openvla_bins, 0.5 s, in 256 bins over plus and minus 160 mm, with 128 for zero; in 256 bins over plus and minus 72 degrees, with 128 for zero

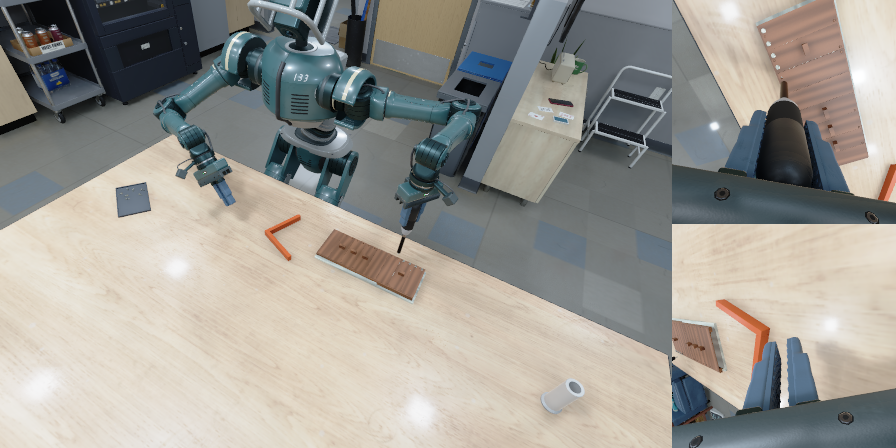R -325 -70 1088, 44 85 28, -78 21 59, 8. L 199 -14 963, -9 70 71, -88 28 -39, 32. Base. Camera 1612, 9 -70 -71

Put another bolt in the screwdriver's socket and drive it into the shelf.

58 110 140 153 175 156 21 130 135 136 128 128 128 0 128 128 128
